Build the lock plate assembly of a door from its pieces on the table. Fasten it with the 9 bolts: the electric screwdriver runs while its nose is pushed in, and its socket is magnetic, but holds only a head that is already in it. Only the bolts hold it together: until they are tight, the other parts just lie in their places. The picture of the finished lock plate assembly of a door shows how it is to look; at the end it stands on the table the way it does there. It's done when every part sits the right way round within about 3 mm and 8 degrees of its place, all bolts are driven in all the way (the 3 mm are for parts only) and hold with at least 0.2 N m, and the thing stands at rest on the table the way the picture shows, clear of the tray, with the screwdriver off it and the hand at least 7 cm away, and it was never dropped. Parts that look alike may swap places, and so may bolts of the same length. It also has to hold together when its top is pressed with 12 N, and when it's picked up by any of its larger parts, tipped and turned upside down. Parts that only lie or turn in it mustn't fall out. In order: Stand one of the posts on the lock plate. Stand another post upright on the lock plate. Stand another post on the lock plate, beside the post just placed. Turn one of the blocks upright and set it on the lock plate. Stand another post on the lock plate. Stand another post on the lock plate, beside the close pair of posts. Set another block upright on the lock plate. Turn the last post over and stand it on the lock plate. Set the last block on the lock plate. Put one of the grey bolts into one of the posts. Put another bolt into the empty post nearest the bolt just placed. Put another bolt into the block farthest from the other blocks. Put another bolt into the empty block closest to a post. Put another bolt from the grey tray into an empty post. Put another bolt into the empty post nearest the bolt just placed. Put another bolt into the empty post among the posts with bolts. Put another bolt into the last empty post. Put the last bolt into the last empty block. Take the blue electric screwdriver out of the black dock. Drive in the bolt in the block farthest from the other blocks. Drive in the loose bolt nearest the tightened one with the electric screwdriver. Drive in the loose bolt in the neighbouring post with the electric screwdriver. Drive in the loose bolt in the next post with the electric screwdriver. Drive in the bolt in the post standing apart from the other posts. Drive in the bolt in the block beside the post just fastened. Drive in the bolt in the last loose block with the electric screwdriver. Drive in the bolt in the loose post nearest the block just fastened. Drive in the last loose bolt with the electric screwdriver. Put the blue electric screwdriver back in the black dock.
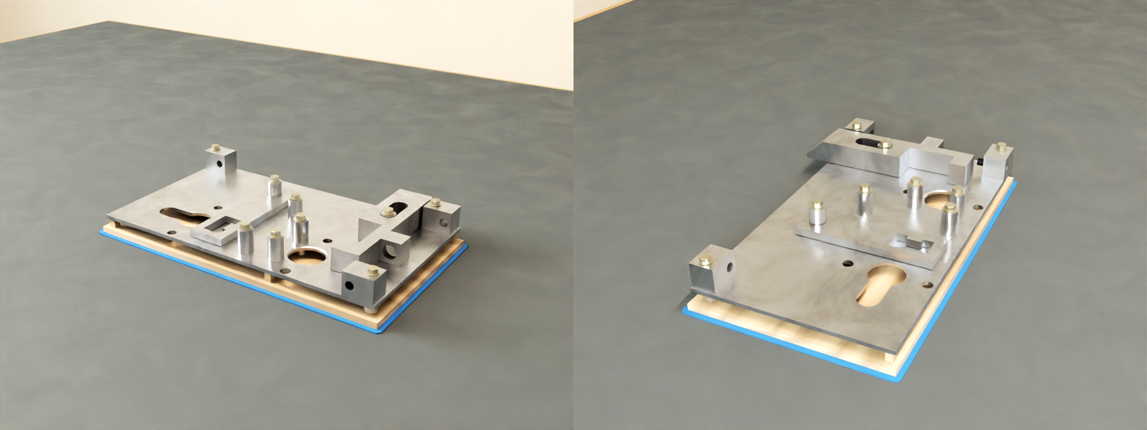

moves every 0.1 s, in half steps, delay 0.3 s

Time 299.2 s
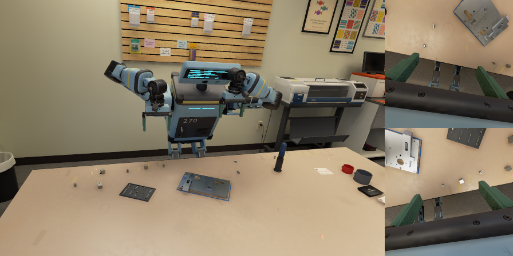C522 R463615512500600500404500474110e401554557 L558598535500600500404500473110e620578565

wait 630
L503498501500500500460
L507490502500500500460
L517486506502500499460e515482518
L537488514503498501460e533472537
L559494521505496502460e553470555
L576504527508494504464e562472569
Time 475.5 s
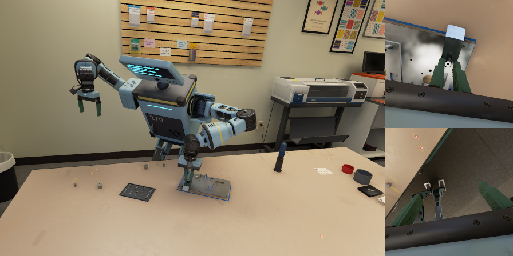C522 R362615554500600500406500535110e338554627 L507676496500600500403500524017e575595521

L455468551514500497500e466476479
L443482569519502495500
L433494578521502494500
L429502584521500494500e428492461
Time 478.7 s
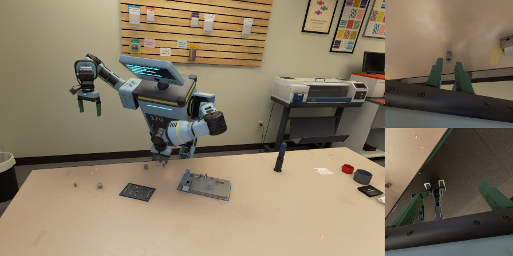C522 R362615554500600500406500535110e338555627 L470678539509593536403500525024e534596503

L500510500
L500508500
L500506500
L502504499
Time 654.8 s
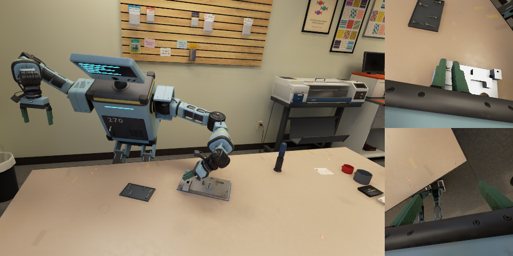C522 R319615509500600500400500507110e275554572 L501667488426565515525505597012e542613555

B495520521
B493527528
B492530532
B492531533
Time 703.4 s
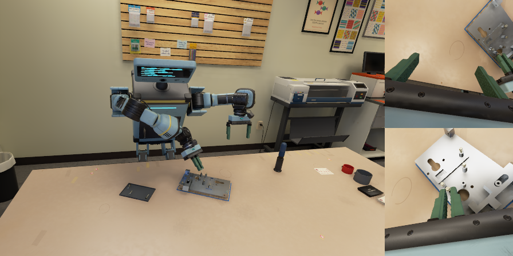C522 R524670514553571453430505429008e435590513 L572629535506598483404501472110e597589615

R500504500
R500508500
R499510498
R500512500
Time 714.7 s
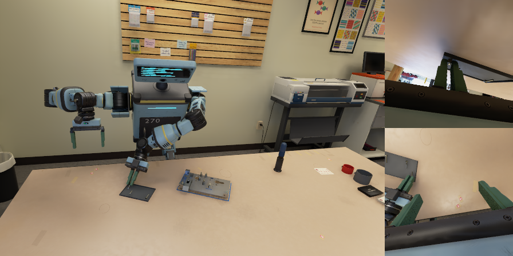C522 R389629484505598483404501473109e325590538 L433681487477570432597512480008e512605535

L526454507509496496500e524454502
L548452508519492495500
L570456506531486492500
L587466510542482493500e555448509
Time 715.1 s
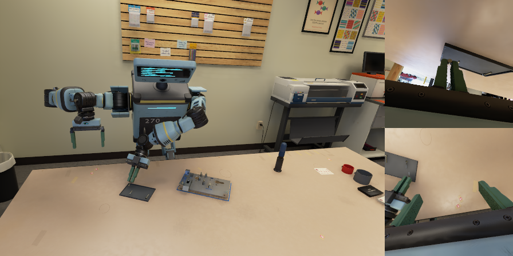C522 R389629484505598483404501473109e325590538 L434675487478571433597512481008e513602535

Re500506500 L595472513548480492500
L599476518551480494500e561476514
Re501508497 L600482522552480495500
L601480518551480498500
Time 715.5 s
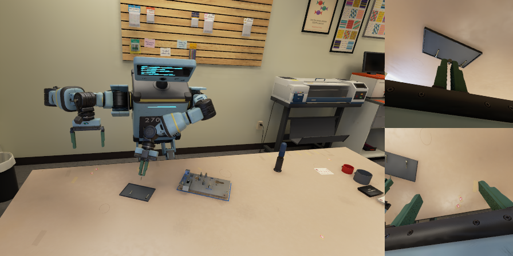C522 R389629484505598483404501473109e325589538 L450666489489586451599510494008e523590536

L602498521553480499500
L599490514552480502500
L598496516551480504500
L594496518550482507500
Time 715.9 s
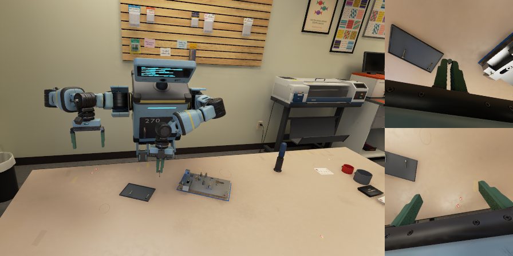C522 R389630484505598483404501473109e325591538 L472663493496599485599506512008e537588539

L593498520548482508500
L594500522547482510500
L593502520545484511500
L591508515541486512500
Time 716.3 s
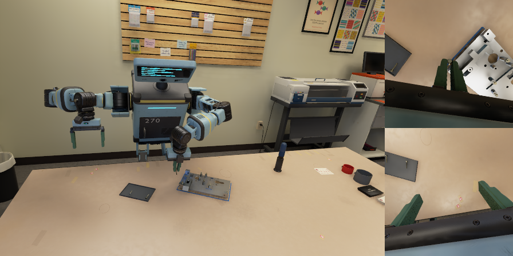C522 R389629484505598483404501473109e325590538 L493662497491597521596503528008e547593542

L583512511535486513500
L570518510527490509500
L553522510517494506500
L531522510510496503500
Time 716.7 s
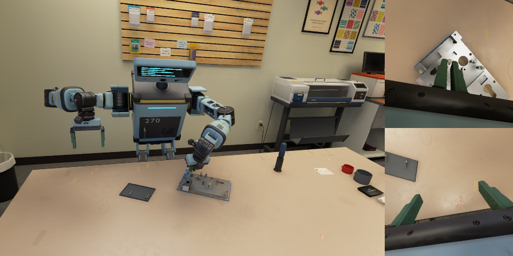C522 R389629484505598483404501473109e325590538 L513663501479585549592501540008e553601544

L517520506
hold
L502504499
hold
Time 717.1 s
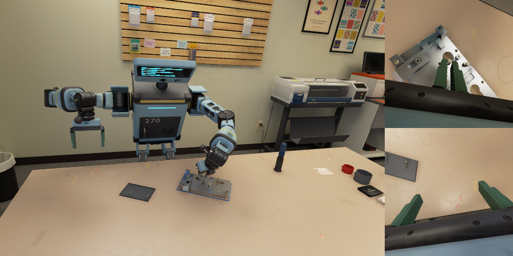C522 R389629484505598483404501473109e325590538 L522667503472577557590500544008e554607545

hold
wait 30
L498502501495500510500
L496504501489500521500e529500515
L496504501490500519500
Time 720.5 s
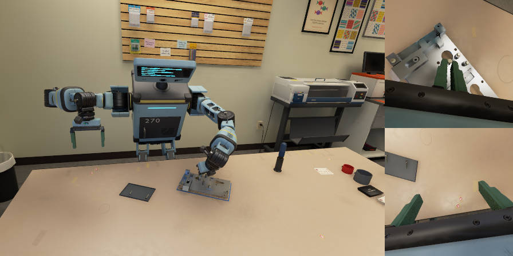C522 R389629484505598483404501473109e325590538 L523668503473578557590499544008e554608545

L498502501495500510500
hold
L503502501
hold
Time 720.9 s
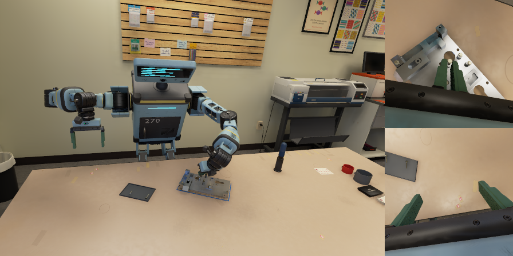C522 R389630484505598483404501473109e325591538 L522669503465577553589511544008e558608547

hold
hold
hold
hold
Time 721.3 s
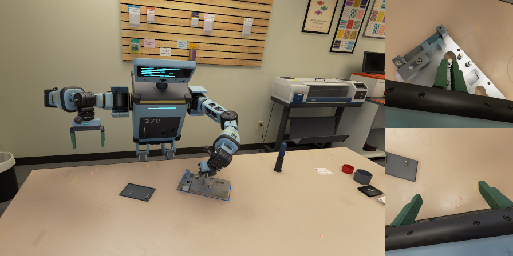C522 R389629484505598483404501473109e325591538 L522669503463577552589513543008e559609548

hold
L500502500
L500504500
L500504500
L500504500
L500504500
L500504500
L500508500
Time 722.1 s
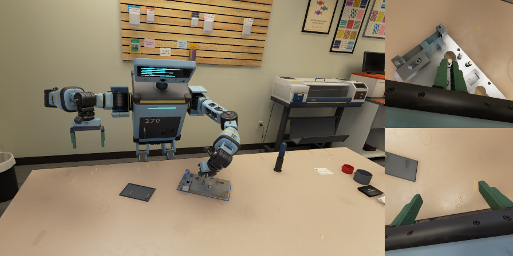C522 R389629484505598483404501473109e325591538 L523670503463577552589513543008e559609548

L502512499
L502512499
L500512500
L500512500
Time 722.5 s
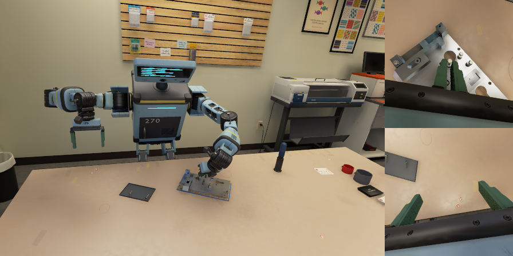C522 R389629484505598483404501473109e325591538 L523671503463577552589513543008e559609548

L500510500
L500508500
hold
L500504500
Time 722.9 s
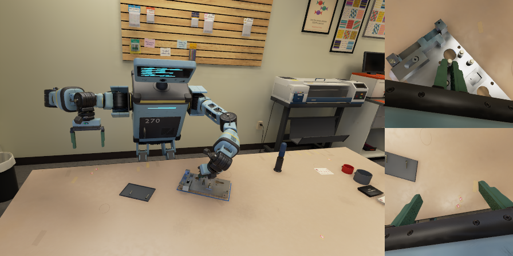C522 R389629484505598483404501473109e325591538 L523673503463577552589513543008e558611547

hold
L500502500
hold
hold
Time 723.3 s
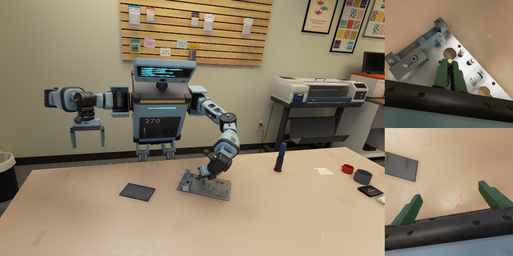C522 R389629484505598483404501473109e325591538 L523675503463577552589513543008e558612547

hold
hold
hold
hold
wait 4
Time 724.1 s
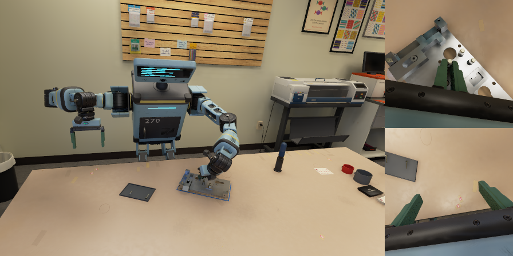C522 R389629484505598483404501473109e325591538 L523675503463577552589513543008e558612547

hold
hold
hold
hold
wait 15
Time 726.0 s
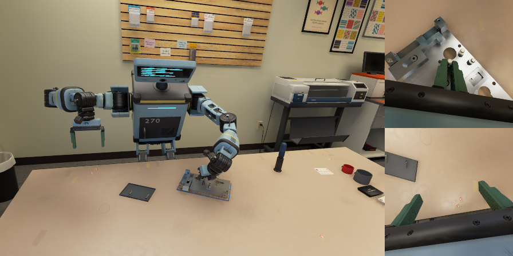C522 R389629484505598483404501473109e325591538 L523675503463577552589513543008e558612547

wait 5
R502500499500500500460 L500500500500500500504
R506494500503502501460
R515490499505504502460 L502498499
R535494496514510503460 L502490499
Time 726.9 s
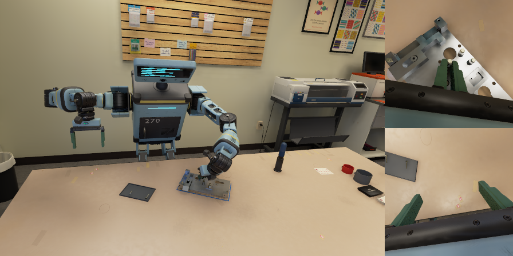C522 R389629484505598483404501473109e325591538 L523675503463577552589513543009e558612547

R555506488526516505460 L501476497
R574522481534522506461e582468422 L504458499
R584538479541526506500 L510444503499498498540
R584546479542526503500 L517428511497490497540
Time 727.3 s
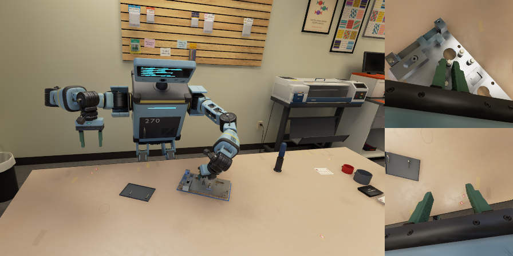C522 R394628483503600491402501478056e329588534 L523673503464577552589513543012e558611547

R582554480543526501500 L526418518494480496540
R581562482540526500500 L537416529493468492540
R579572483538524499500e592538450 L543420535491458488540
R575580484533522496500 L551428539491452486540
